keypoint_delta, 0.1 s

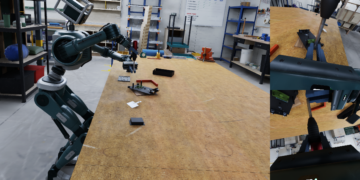R 22 261 1752, 78 60 15, -19 0 98, 34. L 13 406 1762, 27 24 -93, -96 0 -28, 12. Base. Camera 511, 2 30 95, 100 -6 0

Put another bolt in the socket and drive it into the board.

R500495499493500532506500466 L500501501499498500499498499
